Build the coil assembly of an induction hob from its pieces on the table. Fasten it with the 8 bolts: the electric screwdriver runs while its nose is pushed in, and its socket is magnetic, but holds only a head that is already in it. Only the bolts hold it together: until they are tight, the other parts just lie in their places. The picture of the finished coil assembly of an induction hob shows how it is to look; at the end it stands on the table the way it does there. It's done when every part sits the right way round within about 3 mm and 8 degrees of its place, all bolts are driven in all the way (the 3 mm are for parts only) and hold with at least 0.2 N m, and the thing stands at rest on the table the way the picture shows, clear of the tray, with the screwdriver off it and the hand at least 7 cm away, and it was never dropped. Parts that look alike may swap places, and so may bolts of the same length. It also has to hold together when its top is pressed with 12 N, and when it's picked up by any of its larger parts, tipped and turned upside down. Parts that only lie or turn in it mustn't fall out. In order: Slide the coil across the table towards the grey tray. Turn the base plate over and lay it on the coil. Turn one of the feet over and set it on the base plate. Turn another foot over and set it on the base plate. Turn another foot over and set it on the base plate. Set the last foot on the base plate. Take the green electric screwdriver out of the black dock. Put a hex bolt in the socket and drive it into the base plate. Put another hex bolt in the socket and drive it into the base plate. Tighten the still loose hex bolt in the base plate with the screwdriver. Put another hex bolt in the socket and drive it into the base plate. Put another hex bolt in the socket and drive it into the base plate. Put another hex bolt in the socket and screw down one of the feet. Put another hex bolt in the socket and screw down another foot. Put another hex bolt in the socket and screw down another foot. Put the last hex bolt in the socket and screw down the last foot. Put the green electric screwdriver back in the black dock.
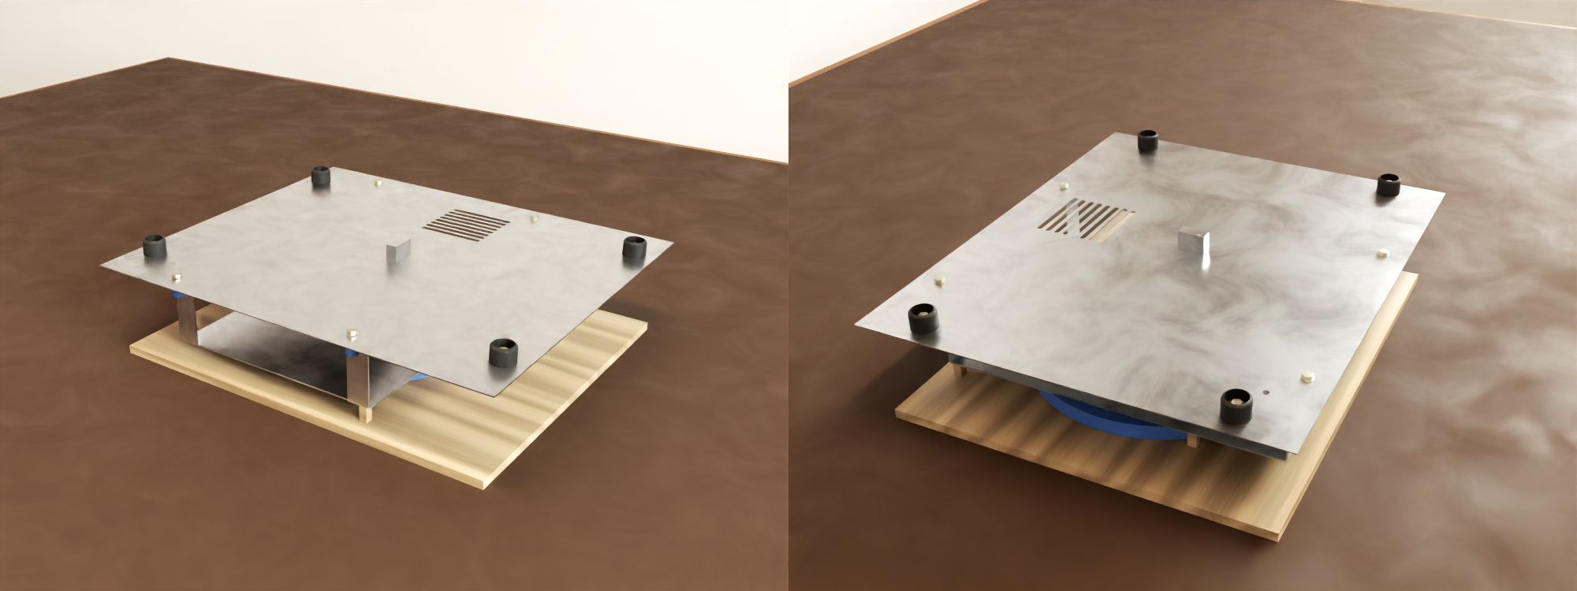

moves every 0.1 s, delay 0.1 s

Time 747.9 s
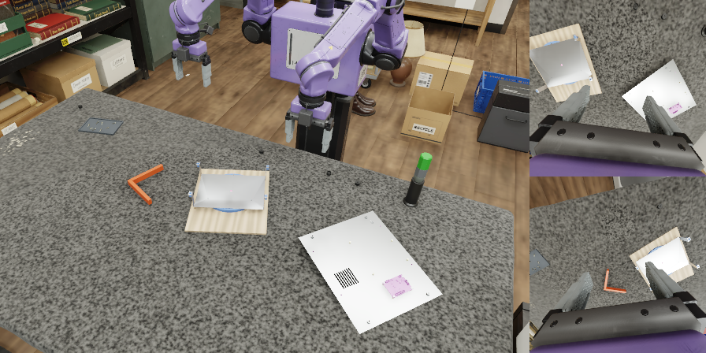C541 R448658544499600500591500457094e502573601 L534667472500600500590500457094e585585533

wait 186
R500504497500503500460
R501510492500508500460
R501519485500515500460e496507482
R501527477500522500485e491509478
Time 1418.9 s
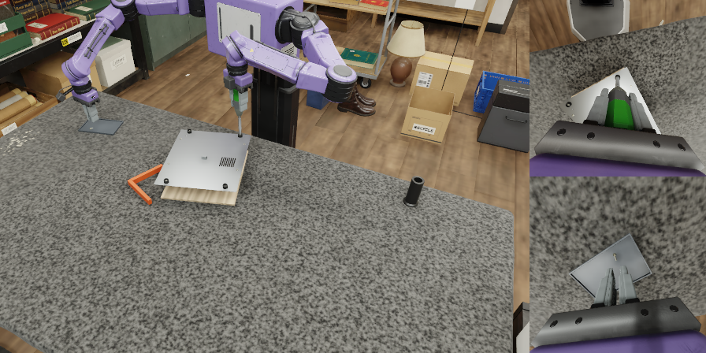C541 R336723587502600503415500552012e368635655 L483684549501600502569500427033e560644518

L502499500
L502500500
hold
L501501501
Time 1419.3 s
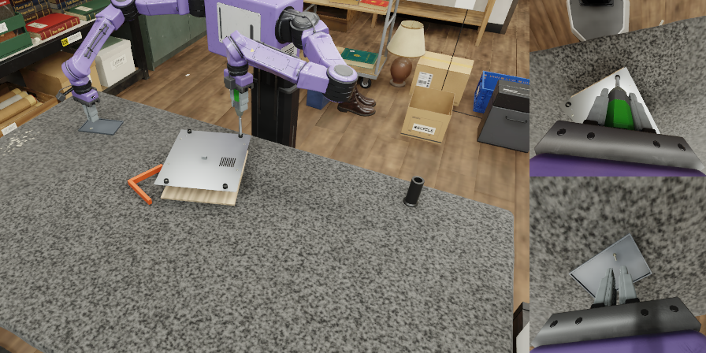C541 R336723587502600503415500552012e368635655 L484684549501600502569500427033e560643518

L500501502
hold
L499501502
L498501501
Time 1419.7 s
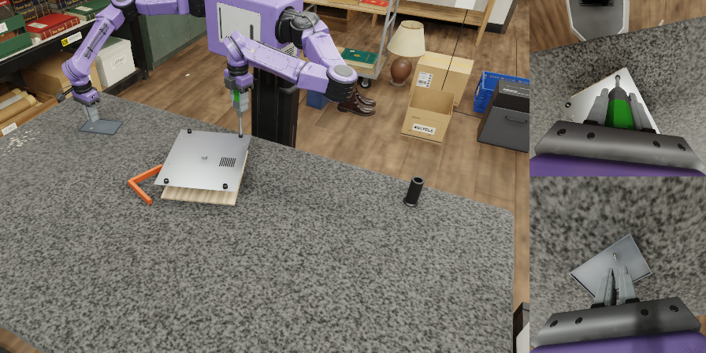C541 R336723587502600503415500552012e368635655 L484685549501600501569500427033e560644518

L498501499
L499501498
L500501497500500500500
L501501497
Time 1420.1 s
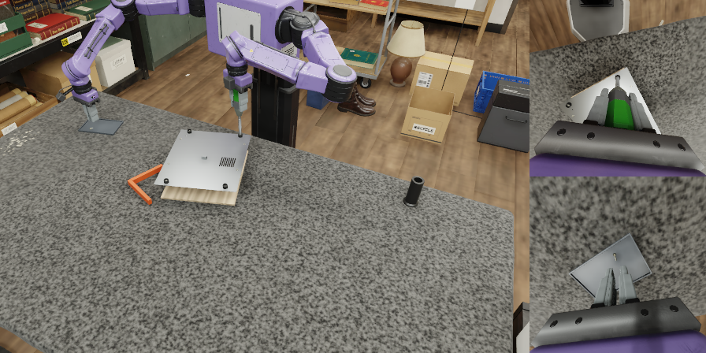C541 R336723587502600503415500552012e368635655 L483685549501600502569500427033e559644518

L503501498
L503501500
L503501502
L501501503
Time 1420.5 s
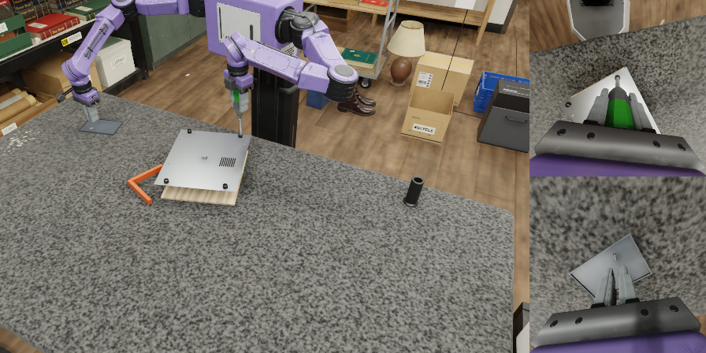C541 R336723587502600503415500552012e368635655 L484685549501600502569501427033e561644518

L500501503
L498501502
L497500501
L497500499
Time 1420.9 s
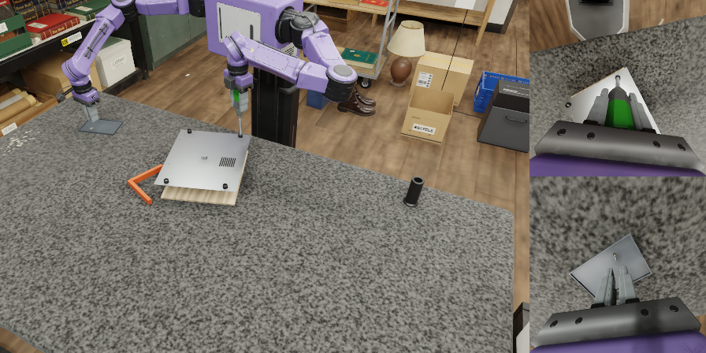C541 R336723587502600503415500552012e368635655 L484685549501600501569500427033e560643518

L499500497
hold
L502500498
L503500500
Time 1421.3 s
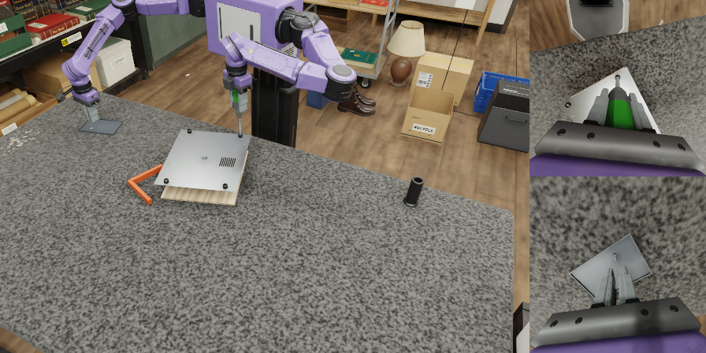C541 R336723587502600503415500552012e368635655 L483685549502600502569500427033e559643517

L502500501
hold
hold
L500500501
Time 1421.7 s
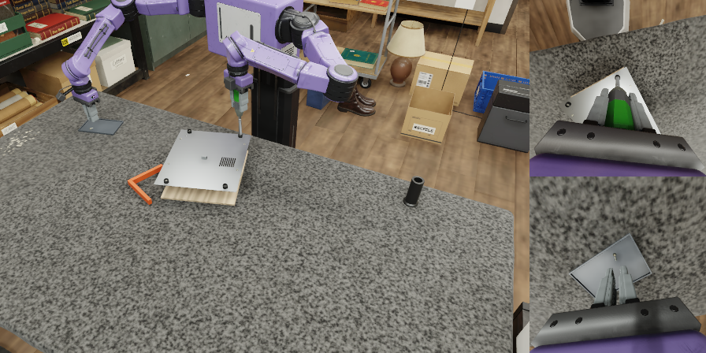C541 R336723587502600503415500552012e368635655 L484685549501600501569500427033e560643518

hold
hold
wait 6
L500501501
L500502500
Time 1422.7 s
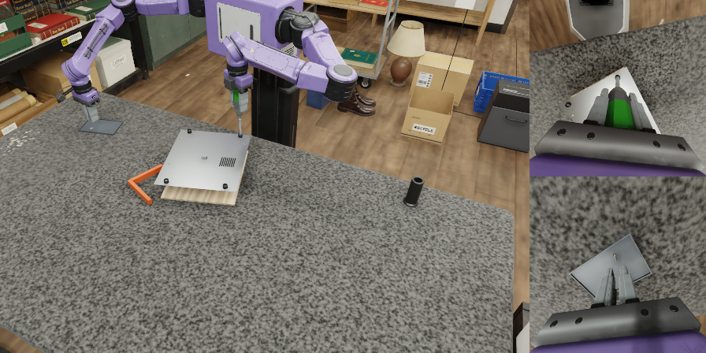C541 R336723587502600503415500552012e368635655 L484685549501600501569500427033e560643518

L500503500
L501503500
hold
hold
